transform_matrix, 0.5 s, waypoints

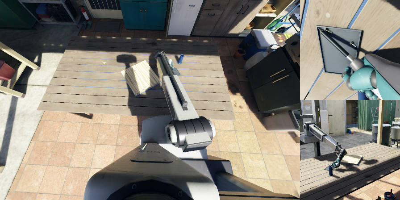R 710 -67 44, -8 -99 -15, 20 13 -97, 0, tips 35 65 102, 18 32 74, 5 29 74, -8 26 68, -20 27 68. Base. Camera 11 173 884, 36 1 -93, 3 -100 0
matrix: -0.976 0.203 -0.076 0.710 0.103 0.128 -0.986 -0.067 -0.191 -0.971 -0.146 0.044; gripper: 0.000; thumb: 0.035 0.065 0.102; index: 0.018 0.032 0.074; middle: 0.005 0.029 0.074; ring: -0.008 0.026 0.068; little: -0.020 0.027 0.068
base: 0.000 0.000 0.000

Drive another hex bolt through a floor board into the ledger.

matrix: -0.974 0.212 -0.083 0.710 0.118 0.157 -0.980 -0.068 -0.195 -0.964 -0.178 0.043; thumb: 0.034 0.068 0.100; index: 0.020 0.032 0.074; ring: -0.008 0.028 0.054; little: -0.018 0.028 0.048
